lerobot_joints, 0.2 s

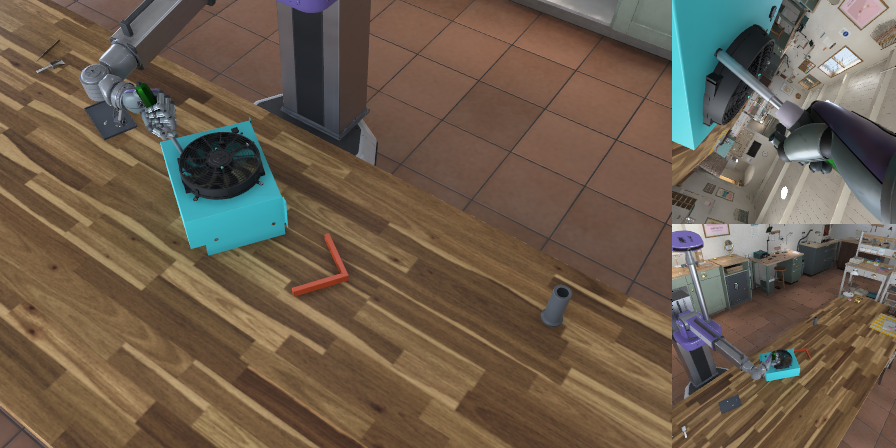R joints -5 82 246 -91 88 -1, 786 288 261, 56 83 -9, -82 56 9, 0, tips 35 65 102, 19 32 75, 6 29 74, -8 27 69, -18 29 64. Torso joints 650. Base. Camera 1492 1259 1344, -51 -37 -77, -59 81 0
{"j1.pos": -4.8, "j2.pos": 81.7, "j3.pos": 246.5, "j4.pos": -90.6, "j5.pos": 87.9, "j6.pos": -0.6, "grip.pos": 0, "thumb_x.pos": 35.4, "thumb_y.pos": 65.2, "thumb_z.pos": 101.7, "index_x.pos": 18.5, "index_y.pos": 31.9, "index_z.pos": 74.7, "middle_x.pos": 5.7, "middle_y.pos": 28.6, "middle_z.pos": 73.7, "ring_x.pos": -7.6, "ring_y.pos": 26.6, "ring_z.pos": 68.9, "little_x.pos": -18.4, "little_y.pos": 28.7, "little_z.pos": 64.3, "t1.pos": 650.0, "forward.pos": 0.0, "left.pos": 0.0, "turn_left.pos": 0.0}

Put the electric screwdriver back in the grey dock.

{"j1.pos": -4.9, "j2.pos": 81.8, "j3.pos": 247.0, "j4.pos": -90.9, "j5.pos": 87.7, "j6.pos": -0.2, "grip.pos": 0, "thumb_x.pos": 34.1, "thumb_y.pos": 66.5, "thumb_z.pos": 101.1, "index_x.pos": 18.9, "index_y.pos": 31.2, "index_z.pos": 73.4, "middle_x.pos": 5.8, "middle_y.pos": 29.2, "middle_z.pos": 73.8, "ring_x.pos": -7.9, "ring_y.pos": 26.5, "ring_z.pos": 68.4, "little_x.pos": -16.3, "little_y.pos": 29.8, "little_z.pos": 57.3, "t1.pos": 650.1, "forward.pos": 0.0, "left.pos": -0.1, "turn_left.pos": 0.0}
